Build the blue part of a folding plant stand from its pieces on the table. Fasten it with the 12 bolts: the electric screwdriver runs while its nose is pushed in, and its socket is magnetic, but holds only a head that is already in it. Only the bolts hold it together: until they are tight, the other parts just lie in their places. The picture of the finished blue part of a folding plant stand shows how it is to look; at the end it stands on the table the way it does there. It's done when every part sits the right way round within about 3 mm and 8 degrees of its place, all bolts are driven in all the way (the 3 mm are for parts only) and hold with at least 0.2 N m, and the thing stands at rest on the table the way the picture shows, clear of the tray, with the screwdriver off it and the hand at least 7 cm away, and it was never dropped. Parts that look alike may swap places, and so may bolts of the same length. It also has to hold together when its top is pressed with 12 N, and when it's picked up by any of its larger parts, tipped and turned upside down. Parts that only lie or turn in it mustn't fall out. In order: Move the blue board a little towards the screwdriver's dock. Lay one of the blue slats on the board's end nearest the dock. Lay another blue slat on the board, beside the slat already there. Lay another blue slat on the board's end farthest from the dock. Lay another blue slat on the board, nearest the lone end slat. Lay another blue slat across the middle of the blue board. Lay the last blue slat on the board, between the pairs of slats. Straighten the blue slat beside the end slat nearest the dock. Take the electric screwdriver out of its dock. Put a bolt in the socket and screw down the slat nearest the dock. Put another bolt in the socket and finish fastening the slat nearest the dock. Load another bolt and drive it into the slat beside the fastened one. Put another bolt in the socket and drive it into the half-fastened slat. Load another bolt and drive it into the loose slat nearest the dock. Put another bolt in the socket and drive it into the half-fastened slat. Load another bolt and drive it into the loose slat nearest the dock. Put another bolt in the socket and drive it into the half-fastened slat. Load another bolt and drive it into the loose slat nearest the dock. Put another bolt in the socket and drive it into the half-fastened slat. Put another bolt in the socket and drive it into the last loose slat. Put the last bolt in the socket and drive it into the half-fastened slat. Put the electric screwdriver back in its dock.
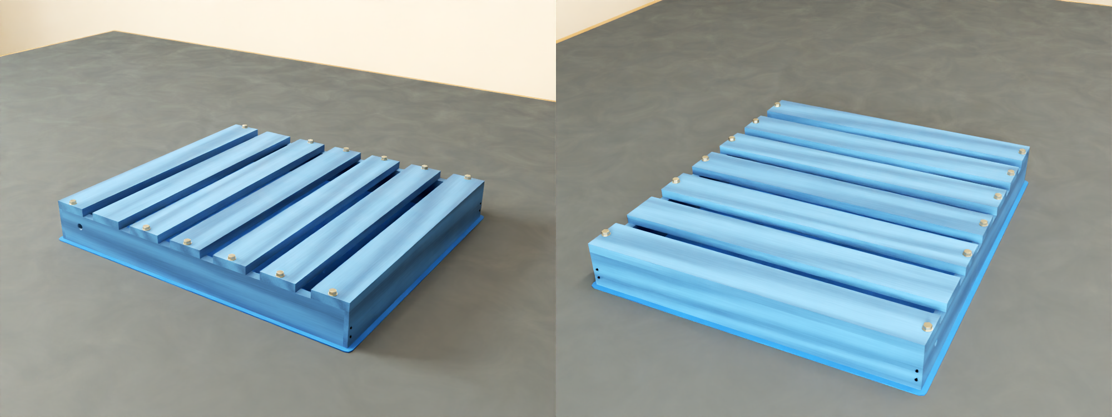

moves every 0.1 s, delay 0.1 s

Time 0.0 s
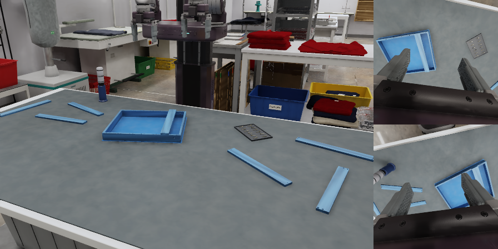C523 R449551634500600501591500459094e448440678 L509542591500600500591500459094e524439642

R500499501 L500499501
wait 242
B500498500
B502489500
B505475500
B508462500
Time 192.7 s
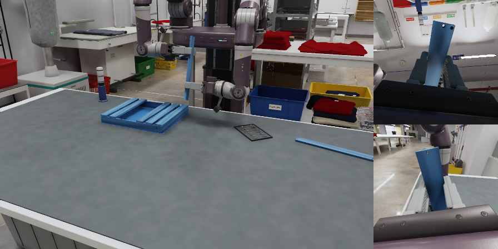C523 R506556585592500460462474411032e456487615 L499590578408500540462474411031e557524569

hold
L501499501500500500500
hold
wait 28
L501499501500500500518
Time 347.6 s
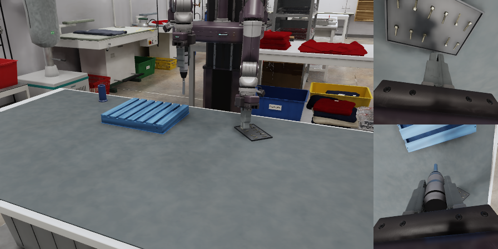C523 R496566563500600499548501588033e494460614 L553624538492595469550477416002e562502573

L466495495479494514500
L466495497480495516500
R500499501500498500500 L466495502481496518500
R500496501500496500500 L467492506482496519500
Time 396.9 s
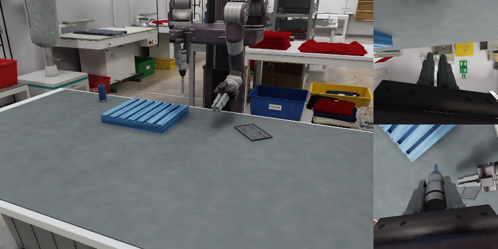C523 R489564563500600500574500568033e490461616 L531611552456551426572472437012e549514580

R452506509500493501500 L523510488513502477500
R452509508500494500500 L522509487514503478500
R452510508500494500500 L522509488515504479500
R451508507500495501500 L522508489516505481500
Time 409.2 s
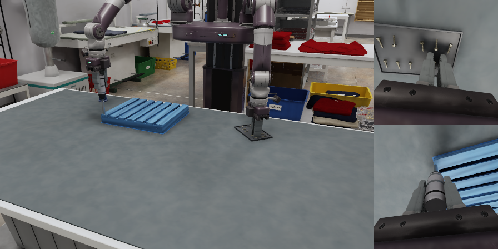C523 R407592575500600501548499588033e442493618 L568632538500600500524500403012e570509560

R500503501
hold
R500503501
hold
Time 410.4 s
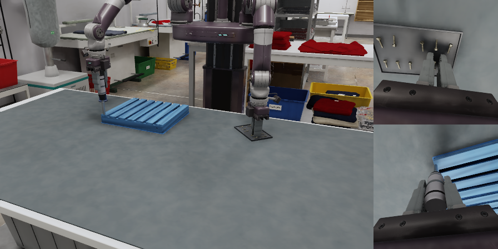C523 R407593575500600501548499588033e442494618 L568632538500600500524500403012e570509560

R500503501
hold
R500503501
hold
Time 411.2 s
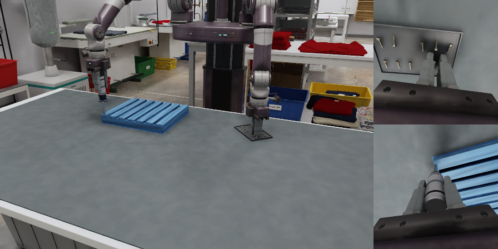C523 R407593575500600501548499588033e442494618 L568632538500600500524500403012e570509560

hold
hold
hold
hold
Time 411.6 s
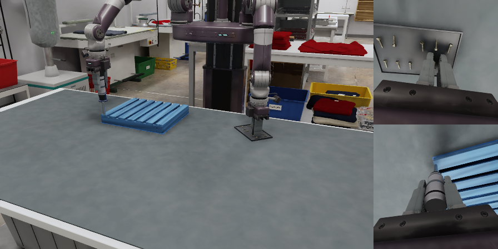C523 R407593575500600501547500588033e442494618 L568632538500600500524500403012e570509560

hold
hold
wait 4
L500499501500499500488
hold
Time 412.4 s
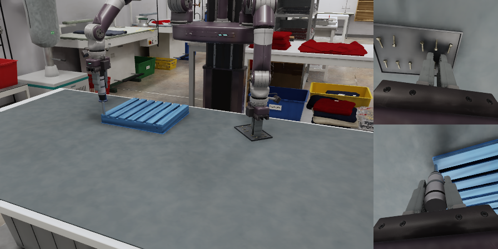C523 R407593575500600501548499588033e442494618 L568632538500600500525500403010e570509560

hold
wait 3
L499498500
L499496500
L500492501
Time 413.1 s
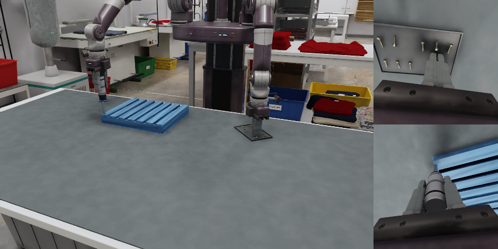C523 R407593575500600501548499588033e442494618 L568632538500600500525500403002e570508560

R500501501 L500488501
R500499501 L500487501
R500497501 L500489501
R500494501 L500493500
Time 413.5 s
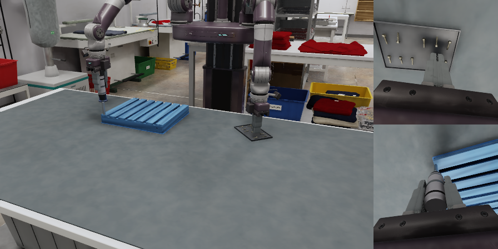C523 R407593575500600501548499588033e442493618 L568627538500600500525500403002e570503560

R500489501
R500484501
R501486502 L501499502
R501489501
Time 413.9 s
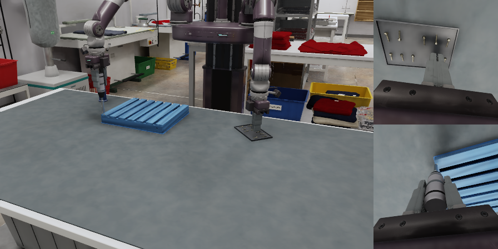C523 R407589575500600500548500588033e443489619 L568626537500600500525500403002e570502560

R501491501
R501494501
hold
hold
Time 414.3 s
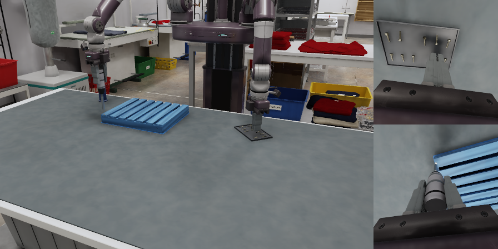C523 R407586575500600500548500588033e443488619 L568626538500600500525500403002e570502560

hold
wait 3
L499498501498501500500
R500496501 L495497502496501501500
R500494501 L489496504491501502500
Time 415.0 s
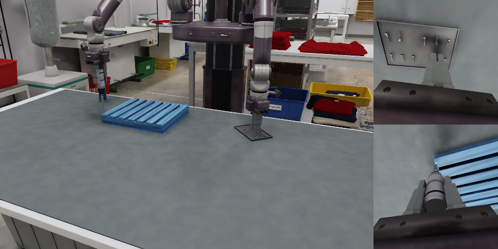C523 R407586575500600500548500588033e443488619 L567625538500600498524498403002e570501561

R501492501 L485494505486501502500
R504490501 L478492507482502504500e484493511
R507489501 L471491509478503507500
R515487500500499500500 L467488511477503510500
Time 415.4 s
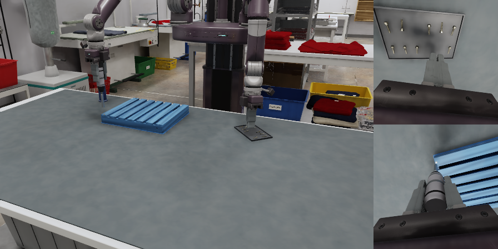C523 R408583575500600500548500588033e445485620 L559623540495597475523477405002e563498565

R523487497500498500500 L467486510479502514500
R532489496500497500500 L468488511481501517500
R540488495500496500500 L469489510483501520500
R546488495500496499500 L471489511487500523500
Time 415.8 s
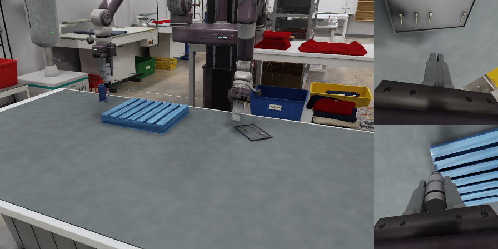C523 R417579574499600500545501589033e450479619 L546618544478584450527456414002e557501567

R548489496501496499500 L473489511490500526500
R549489495500495500500 L473489510493500527500
R549489494500495499500 L475490510495500527500
R548489494500496499500e525486494 L476490510497500527500
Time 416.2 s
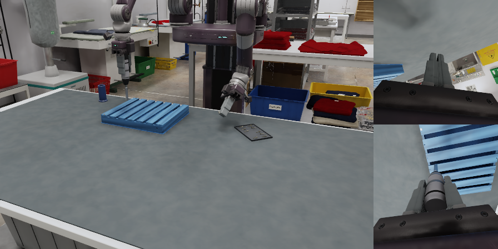C523 R440574571499600499538501592033e465469618 L532612549449559438547458422002e557513569

R548489494500496499500 L477490511499501528500
R548489494500496500500 L479490511500502527500
R548490495500496500500 L481491511502502526500
R548488495500495499500 L483491510502502524500
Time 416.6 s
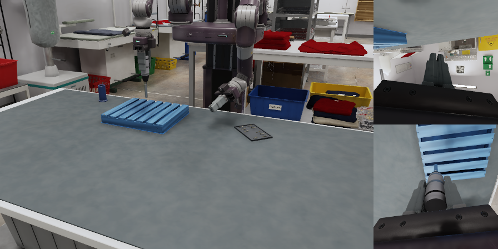C523 R461570568499600500532501595033e477464617 L522608553429534438559480422002e557524571

R548489495500495499500 L486492508502502520500
R547489494500496499500 L490495506502502514500
R548490493500495499500 L493497504501502509500
R548491492500493500500 L496498503501501505500
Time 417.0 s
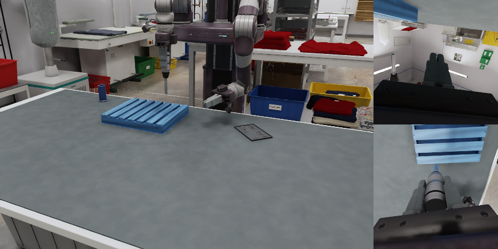C523 R482566565499600500526500597033e488461617 L516605556421516441560499420002e557531573

R547493493500491500500
R546497492500489499500
R546499490500488499500
R541502490499488499500
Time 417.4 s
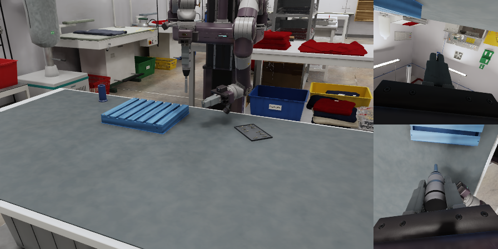C523 R503564561499600500511500599033e499464615 L516605557420514441560501420002e556531573

R534504492499489499500
R525505494500491499500 L500499501
R516505497500494500500
R508504499499497500500
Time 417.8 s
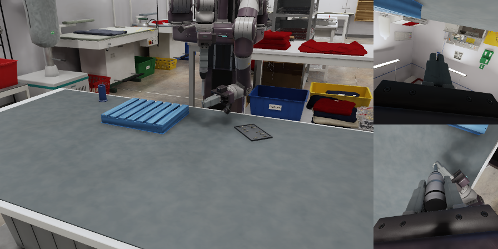C523 R517566557499600500496500600033e506468612 L516605557420514441560501420002e556531573

R503502500
hold
R499499501
hold
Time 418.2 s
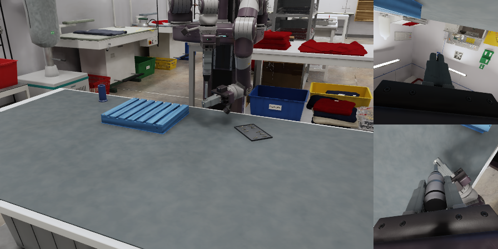C523 R519568557499600499494501600033e506469612 L516605557420514441560501420002e556531573

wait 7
R498499502
R497500502
R495502502
R494503502
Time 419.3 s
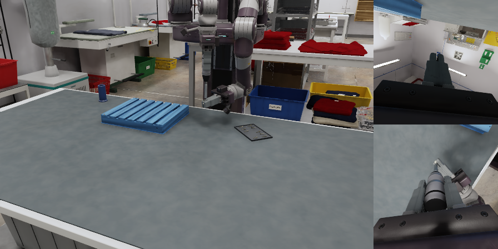C523 R518568557499600499494501600033e506469612 L516605557420514441560501420002e556531573

R495503501
R497501501
R499500501
R499500501
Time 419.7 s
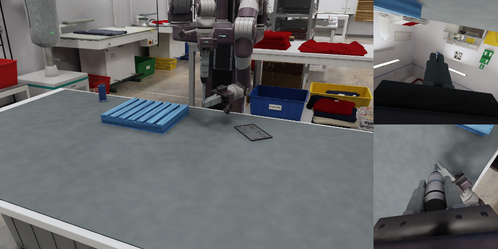C523 R516570557499600500494500600033e505470611 L516605557420514441560501420002e556531573

R499500501
hold
R500500502
hold
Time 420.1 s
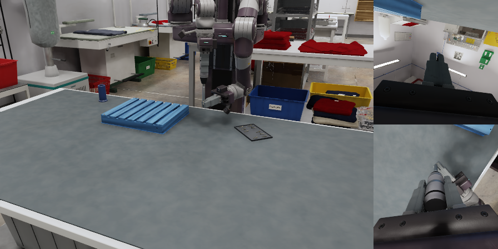C523 R516570557499600500494500600033e505470611 L516605557420515441560501420002e556531573

hold
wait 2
R499500501
R499500501500502500500
R499499501500511500500
